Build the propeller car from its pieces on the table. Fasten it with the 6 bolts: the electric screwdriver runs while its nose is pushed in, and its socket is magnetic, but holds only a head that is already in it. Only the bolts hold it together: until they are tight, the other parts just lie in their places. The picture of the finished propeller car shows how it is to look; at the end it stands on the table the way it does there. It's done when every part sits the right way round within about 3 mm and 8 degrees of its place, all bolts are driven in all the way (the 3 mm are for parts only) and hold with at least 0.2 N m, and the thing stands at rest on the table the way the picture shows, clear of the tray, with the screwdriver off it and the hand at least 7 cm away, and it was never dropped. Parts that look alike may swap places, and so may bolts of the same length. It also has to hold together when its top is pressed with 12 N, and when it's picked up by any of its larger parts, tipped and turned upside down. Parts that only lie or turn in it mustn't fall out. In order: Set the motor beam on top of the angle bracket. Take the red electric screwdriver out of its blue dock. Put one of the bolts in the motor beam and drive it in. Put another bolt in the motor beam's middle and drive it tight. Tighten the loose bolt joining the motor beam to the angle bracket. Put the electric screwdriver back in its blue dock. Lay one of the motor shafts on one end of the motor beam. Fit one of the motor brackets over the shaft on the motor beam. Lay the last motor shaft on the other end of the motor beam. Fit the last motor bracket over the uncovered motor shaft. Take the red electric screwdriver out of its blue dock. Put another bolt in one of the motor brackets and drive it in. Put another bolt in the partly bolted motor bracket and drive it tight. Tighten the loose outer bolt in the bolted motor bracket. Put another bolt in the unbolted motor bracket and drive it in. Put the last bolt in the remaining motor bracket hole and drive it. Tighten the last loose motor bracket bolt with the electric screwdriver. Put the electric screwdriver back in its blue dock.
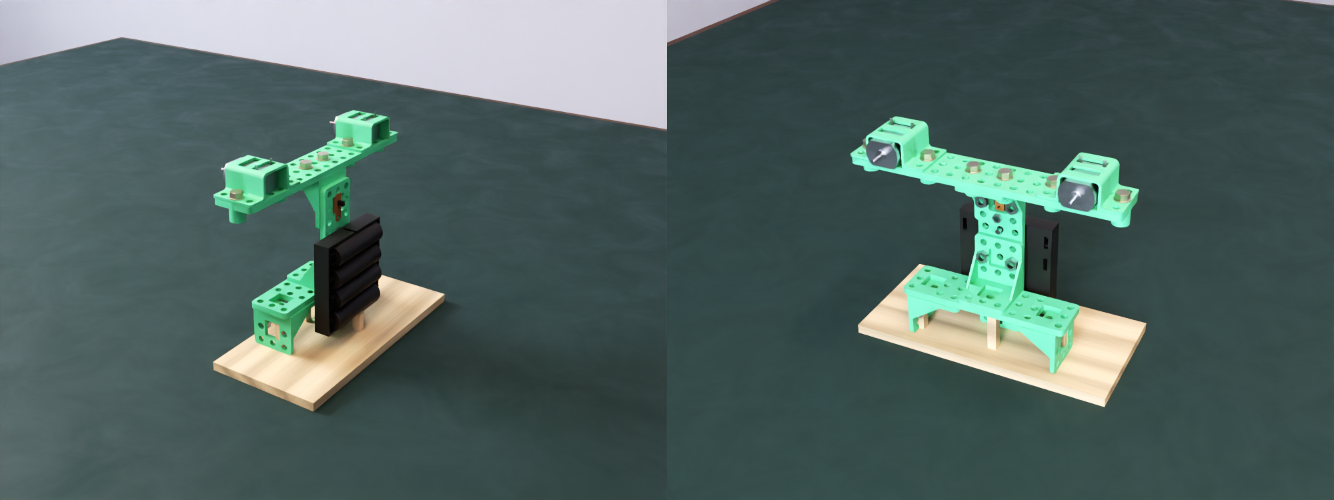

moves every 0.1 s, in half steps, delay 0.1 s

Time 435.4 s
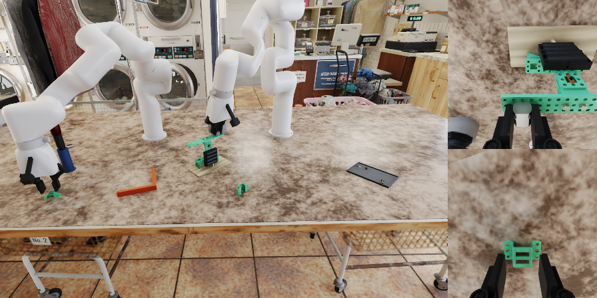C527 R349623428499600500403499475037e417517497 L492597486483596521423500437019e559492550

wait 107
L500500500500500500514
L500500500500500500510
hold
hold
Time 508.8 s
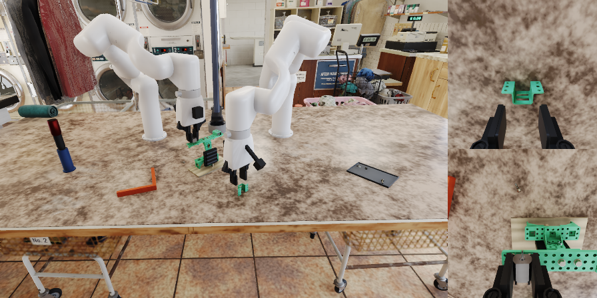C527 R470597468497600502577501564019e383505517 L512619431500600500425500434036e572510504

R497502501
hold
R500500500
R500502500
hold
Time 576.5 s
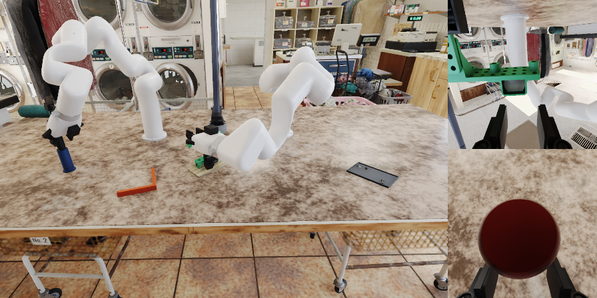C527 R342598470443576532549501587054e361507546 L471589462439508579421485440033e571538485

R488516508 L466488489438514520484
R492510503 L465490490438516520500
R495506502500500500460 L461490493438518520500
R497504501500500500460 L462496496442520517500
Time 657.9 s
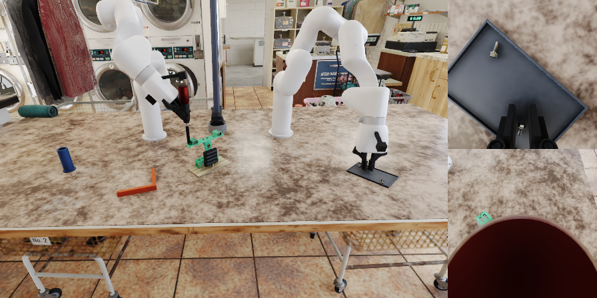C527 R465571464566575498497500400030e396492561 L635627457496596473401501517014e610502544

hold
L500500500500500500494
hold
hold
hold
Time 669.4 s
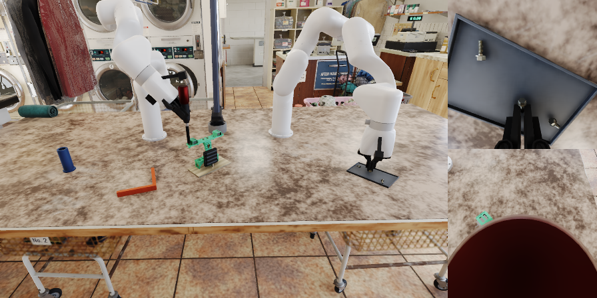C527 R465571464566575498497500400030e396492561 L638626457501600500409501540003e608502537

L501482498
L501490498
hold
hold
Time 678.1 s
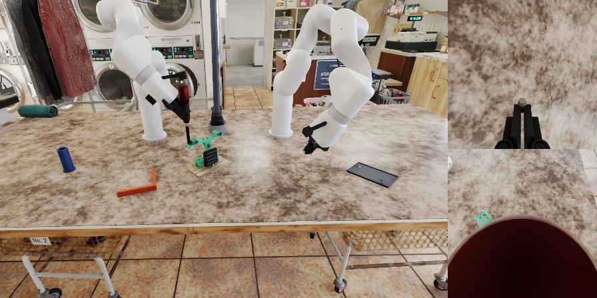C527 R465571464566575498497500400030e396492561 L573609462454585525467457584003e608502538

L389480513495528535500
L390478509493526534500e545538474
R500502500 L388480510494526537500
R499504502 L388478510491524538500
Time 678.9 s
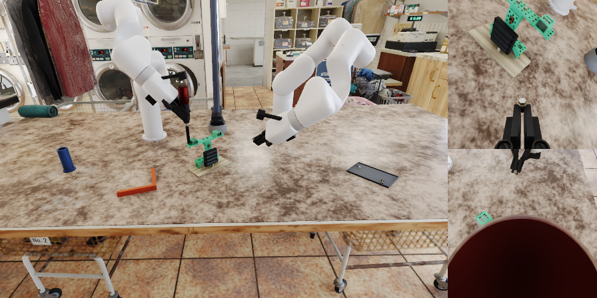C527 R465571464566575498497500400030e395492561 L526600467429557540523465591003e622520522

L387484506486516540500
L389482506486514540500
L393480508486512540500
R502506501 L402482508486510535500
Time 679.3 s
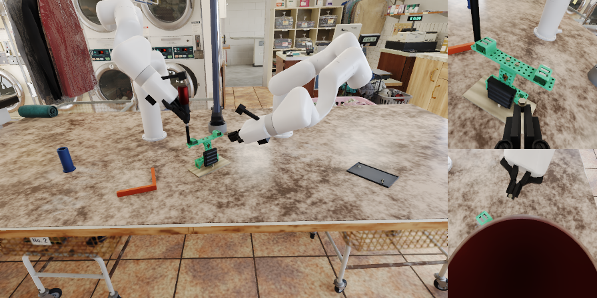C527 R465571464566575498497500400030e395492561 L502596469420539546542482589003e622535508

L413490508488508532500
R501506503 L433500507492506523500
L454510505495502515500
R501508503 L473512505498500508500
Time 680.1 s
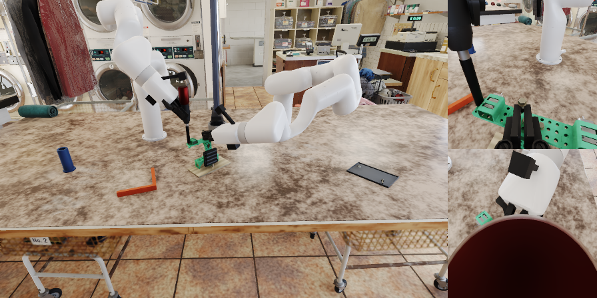C527 R465571464566575498497500400030e396492561 L482597471416524548550500587003e617548498

L502508501
R501508503 L502508501
L502506501
L502508501
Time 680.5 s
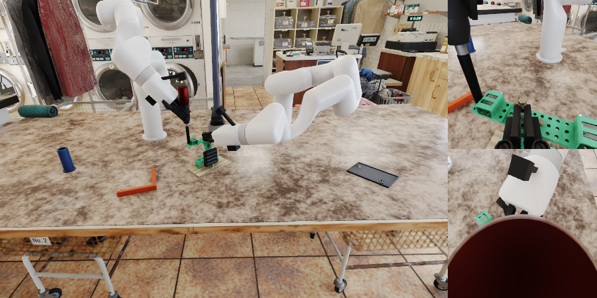C527 R465572464566575498497500400030e396492561 L483598471416524548550501587003e617549498

hold
hold
hold
hold
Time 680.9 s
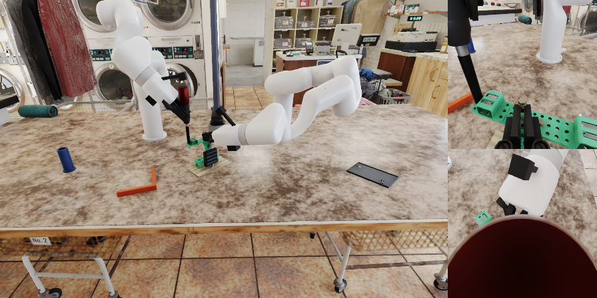C527 R465572464566575498497500400030e396492561 L483598471416524548550501587003e618549498

hold
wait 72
R500504500
R500500500500500500500 L503508499
R500494500
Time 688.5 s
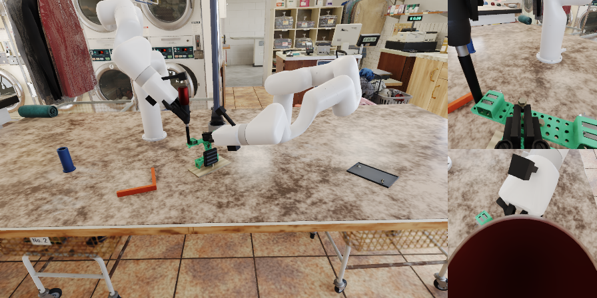C527 R465572464566575498497500400030e396492561 L483598471416524548550501587003e618549498

R500492500
R500486500
R500480500
R501476498 L503504499
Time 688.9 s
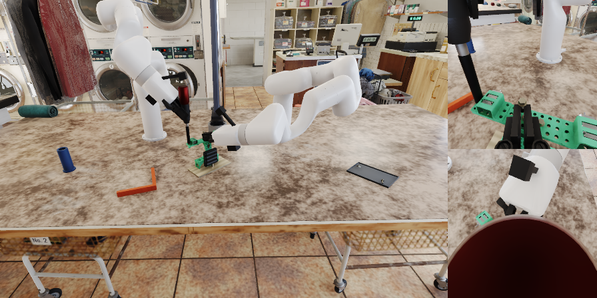C527 R465571464566575497497500400030e395492562 L483598471416524548550500587003e618549498

R500480500 L500502500
R500476500 L500498500
R498468499 L501492498
R500460500 L503486497
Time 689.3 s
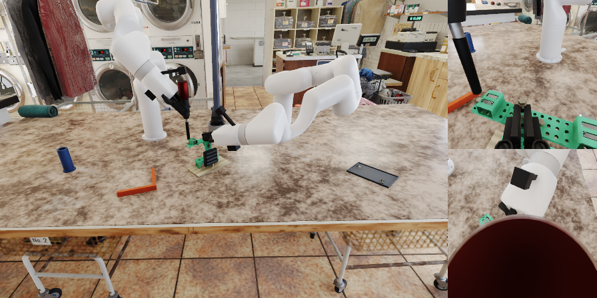C527 R465566464566575497496500400030e394492563 L483597471416524548550500587003e617548498

R500454500 L507482494
R501452498 L504480491500492500500
R498456499 L497476488499482497500
R498466499 L486482487498472495500
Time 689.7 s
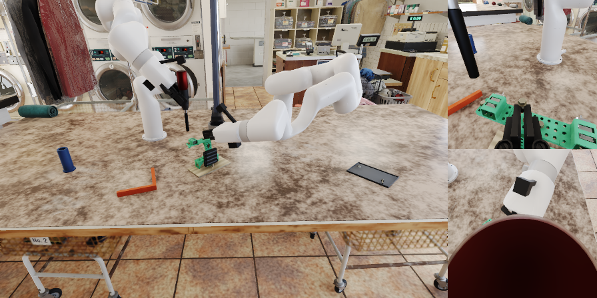C527 R465556464566575497496500400030e394493566 L484594469414525545546500589003e619546500

R498478499 L475486487497466497500
R500488500 L471494487498460499500
L467494485499458502500
L467494485500460504500
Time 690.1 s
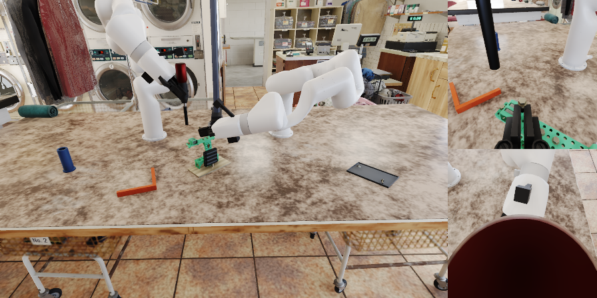C527 R465553464566575498497500400030e393493566 L479591467406527523524500597003e621545501

L469492486501462507500
L472492489501470507500
L473492492500480504500
L478494494499490502500
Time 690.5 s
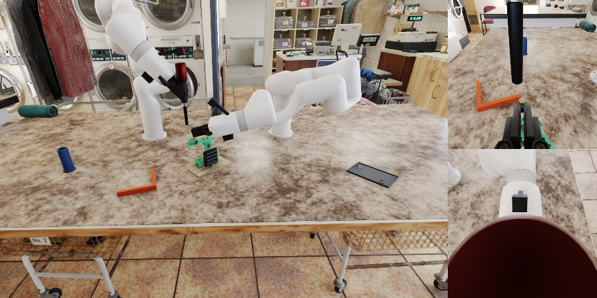C527 R465553464566575498496500400030e393493566 L473589464403523500500500600003e618553497

R500498500 L485496500
L494496499
hold
hold
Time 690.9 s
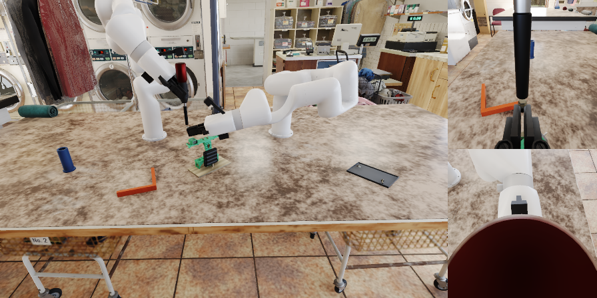C527 R465553464566575498496500400030e393493566 L470588463403522498498500600003e617553496

hold
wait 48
L500498500
L500494500
L502492501
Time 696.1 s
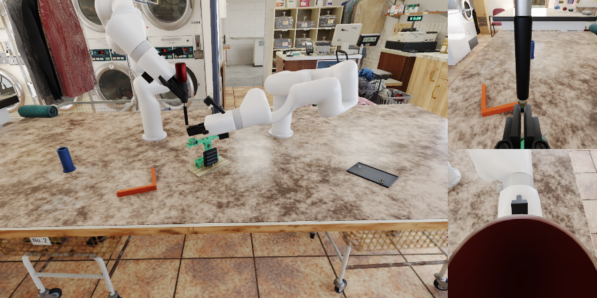C527 R465553464566575498496500400030e393493566 L470588463403522498498500600003e617553496

L502492501
L500494500
L498496499
L496496500
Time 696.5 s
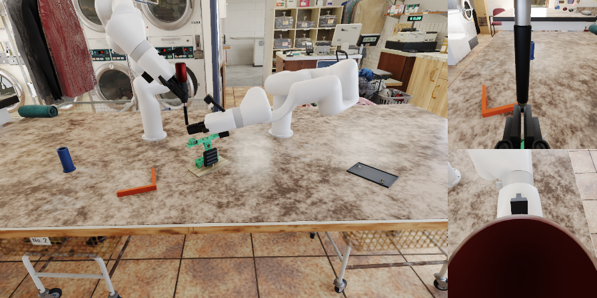C527 R465552464566575497496500400030e393493566 L470587463403523498498500600003e617552496

hold
hold
L501500498
L503498499
hold
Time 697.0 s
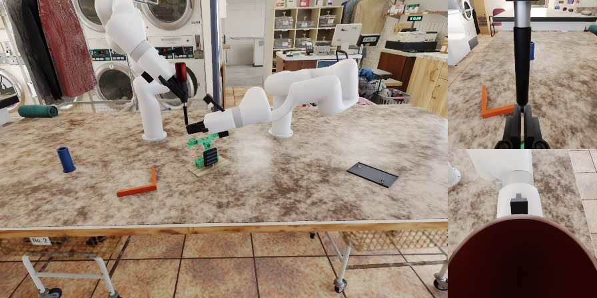C527 R465552464566575497496500400030e393493566 L470586463403523498498500600003e617552496

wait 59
L500498500
L500496500
L500494500
L500492500
L500490500501500503500
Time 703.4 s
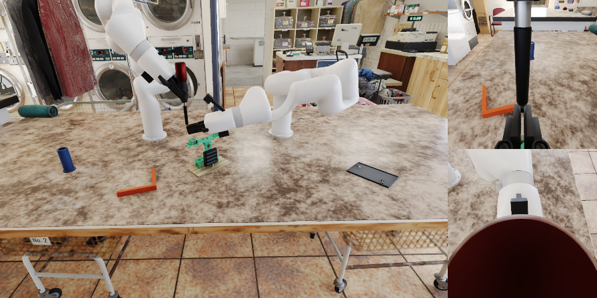C527 R465552464566575497496500400030e393493566 L470586463403523498498500600003e617551496

L498490499
hold
hold
L500498500
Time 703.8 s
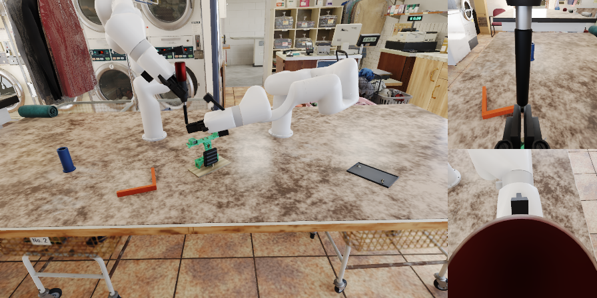C527 R465552464566575497496499400030e393493566 L470585463403522498498500600003e617551496

L500494500
hold
hold
hold
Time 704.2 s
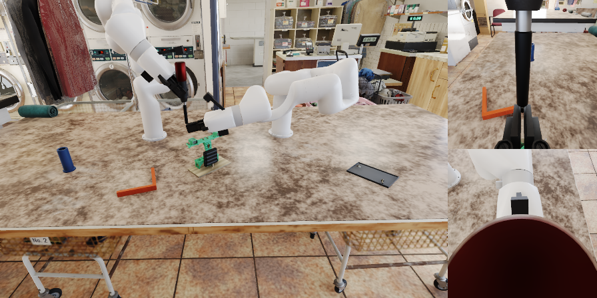C527 R465552464566575497496499400030e393493566 L470585463403522498498500600003e617551497

L500496500
hold
hold
hold
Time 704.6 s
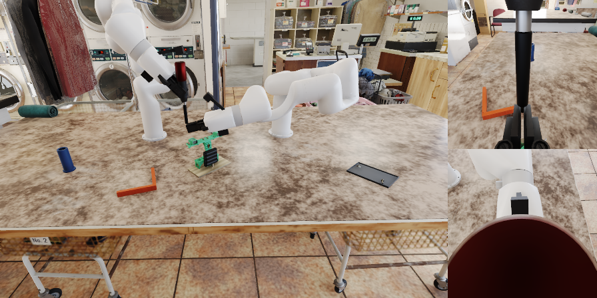C527 R465552464566575497496499400030e393493566 L470585463403522498498500600003e617551497

hold
L500500500
L502502501
L502502501
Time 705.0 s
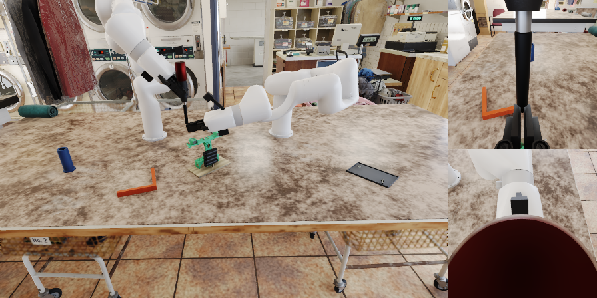C527 R465552464566575497496499400030e393493566 L470585463403522498498500600003e617551497

L500500500
hold
hold
hold
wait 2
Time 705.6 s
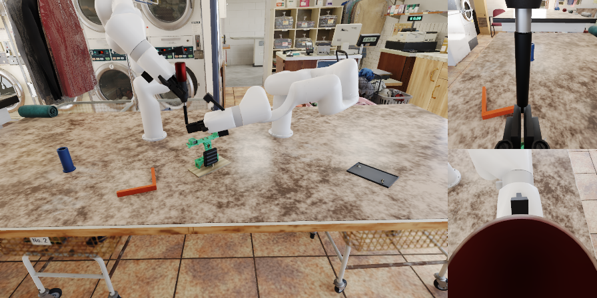C527 R465552464566575497496500400030e393493566 L470585463403522498498500600003e617551496

hold
hold
hold
hold
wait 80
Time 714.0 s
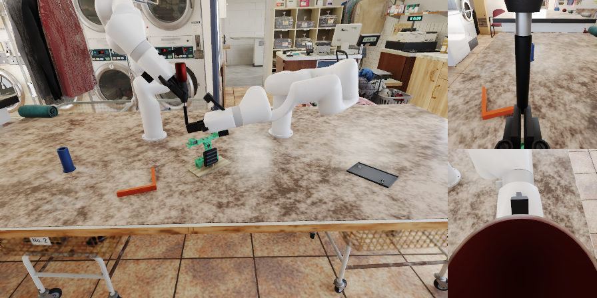C527 R465552464566575497496500400030e393493566 L470585463402522498498500600003e617552496

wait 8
L500500500500500500514
L500502500500500500506
R502502501 L504502502
R504502502 L509502504500500500500
R508506506 L521504503501498498500
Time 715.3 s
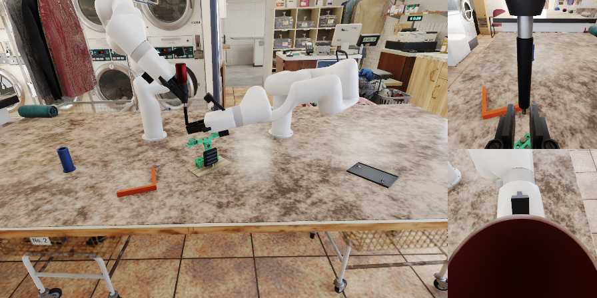C527 R465553464566575498496500400030e394493566 L470585464402522498498500600012e617552497

R515514511 L542510499504496495500
R518524517 L563514498510494492500
R522530519 L581516495517490486500
R520532518 L591518498524488480500
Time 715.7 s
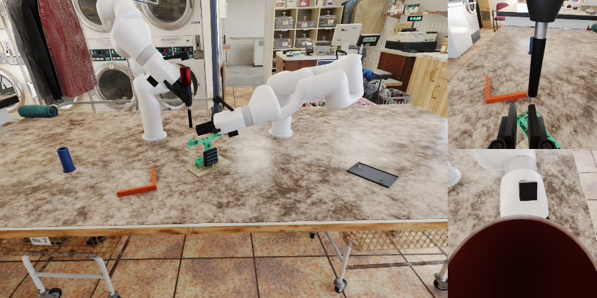C527 R469557467566575498497500400030e393493566 L480587463404526495494495600012e623548503

R517532516 L602522494529484476505e520394595
R514532513 L605522497530484474500
R509530509 L606522498530484472500
R504526506 L609524497530482472497
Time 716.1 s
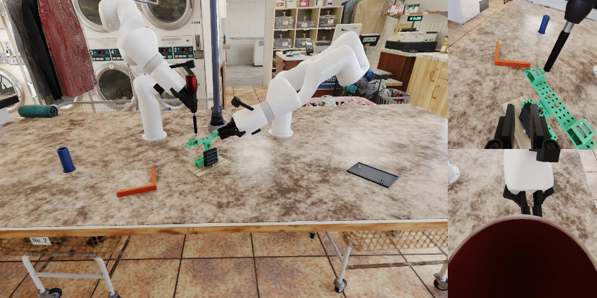C527 R472565470566575498497500400030e394493566 L505592462412546491477476594017e627523527

R499516502 L606522498530480474500
R500508500 L606524498529476476500
R501502498 L607524496527474475500
L604526499524474476500
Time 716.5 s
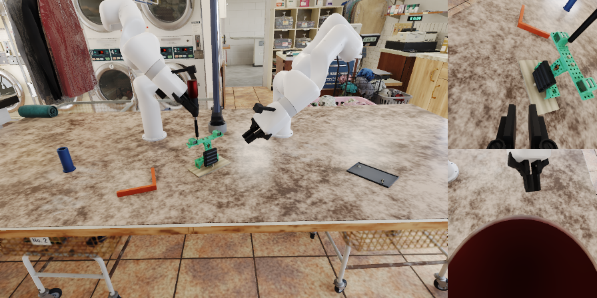C527 R473568470566575498497500400030e394493566 L527597462424563488456463582014e619508546

L606524498524474476500
L608524499524472476500
L608520495520470476500e437462537
L608520495520468476500
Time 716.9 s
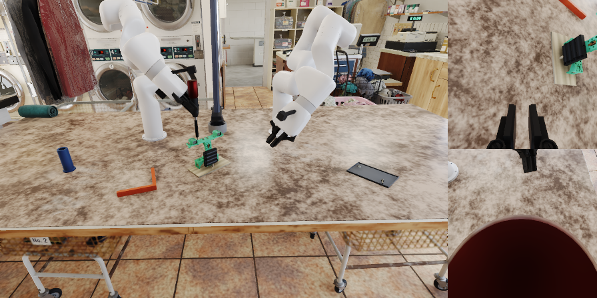C527 R473568470566575498497500400030e394493565 L550602462439577484434461564014e608500557

L610520495517468477500
L611522498514466478500
L608524499513466477500
L607524501513464477500e451482493
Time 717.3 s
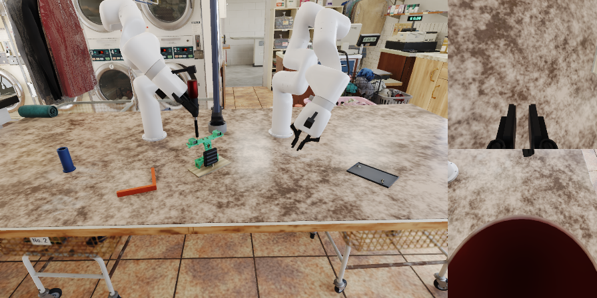C527 R473568470566575498496500400030e394493566 L573607462456588481415467541014e598496560

L604522499510464478500
L606522498508464477500
L609522497506464478500
L612522496505462480500e459490459
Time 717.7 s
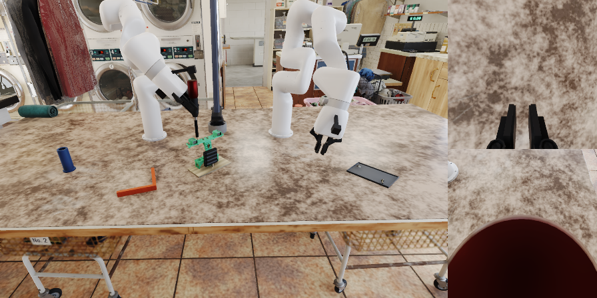C527 R473568470566575498496500400030e394493566 L596611462476594477403479515014e590493556

L612522496502460481500
L605522496500462480500
L601522500498464479500e416502409
L589518497498468481500e408512398
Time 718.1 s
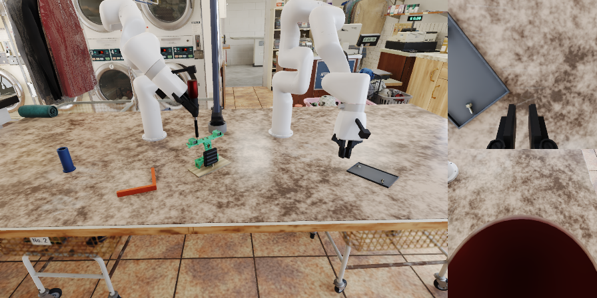C527 R473568470566575497496500400030e394493566 L618615461495597474401492487014e577492542

L573524498498474486500
L560528499499480488500
L535528501502486492500
L518524499500492496500
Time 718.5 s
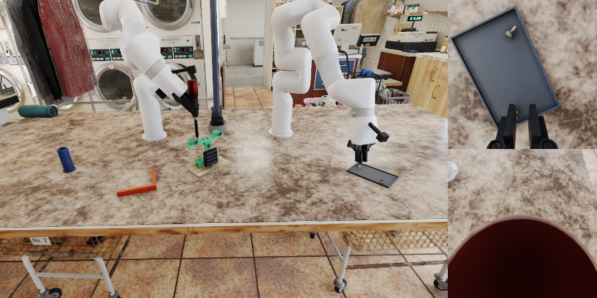C527 R473568470566575497496500400030e394493566 L631621461507596474404499472014e568496526

L507520499
L504512502
hold
L499502502
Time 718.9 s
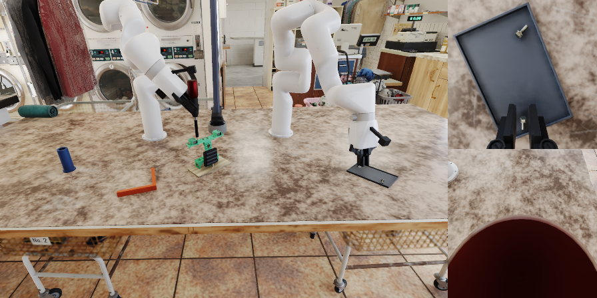C527 R473568470566575498496500400030e394493566 L632624461508596474404500471014e568498522

hold
hold
hold
hold
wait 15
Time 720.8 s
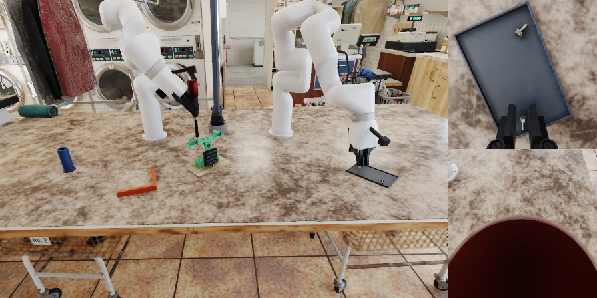C527 R473568470566575498497500400030e394493566 L632624461508596474404500471014e568498522

hold
hold
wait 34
R498500499
R498502499
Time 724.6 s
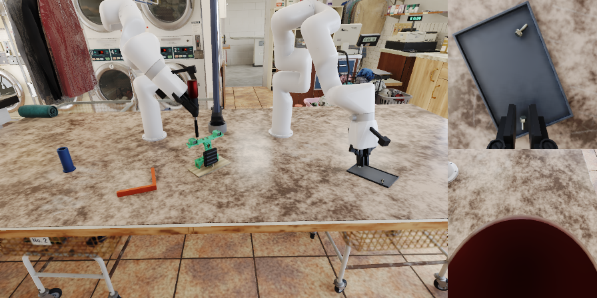C527 R473568470566575498497500400030e394493566 L632624461508596474404500471014e568498522

hold
hold
R500500500
R500502500
hold
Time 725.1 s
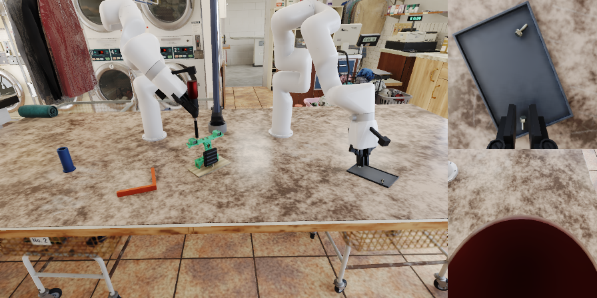C527 R472568470566575497496500400030e394493565 L632624461508596474404500471014e568498522

R500502500
hold
R498502499
hold
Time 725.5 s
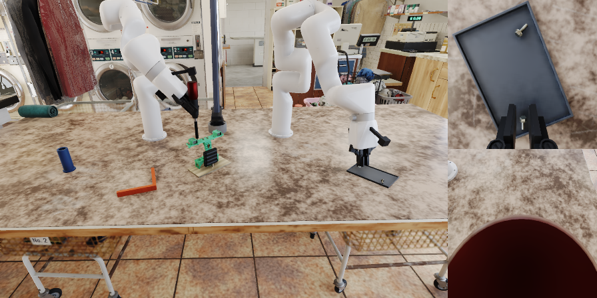C527 R472569470566575498497500400030e394492565 L632624461508596474404500471014e568498522

R500502500
hold
R499502502
hold
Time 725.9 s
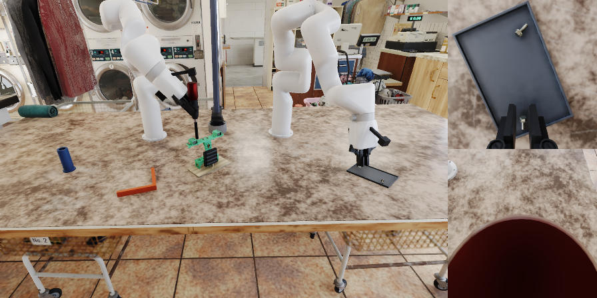C527 R472570470566575498497500400030e394492565 L632624461508596474404500471014e568498522

R500502500
hold
R500502500
hold
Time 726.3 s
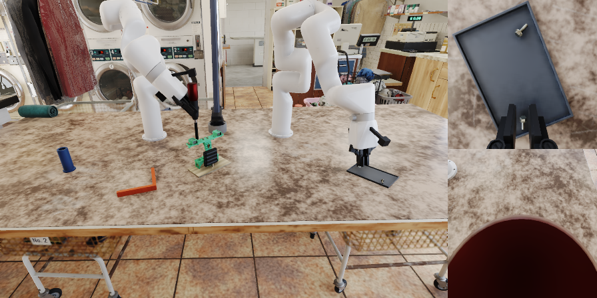C527 R472570470566575498497500400030e394492565 L632624461508596474404500471014e568498522

R498502499
hold
R500502500
hold
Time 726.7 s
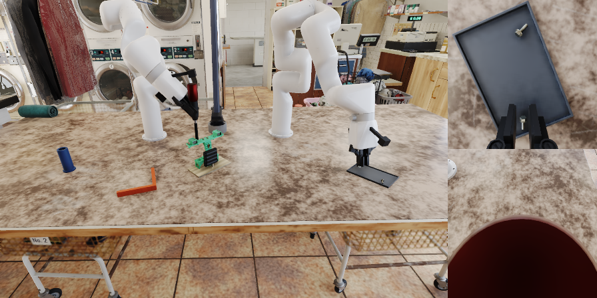C527 R472571470566575498496500400030e395492564 L632624461508596474404500471014e568498522

R499502502
hold
R500502500
R500504500
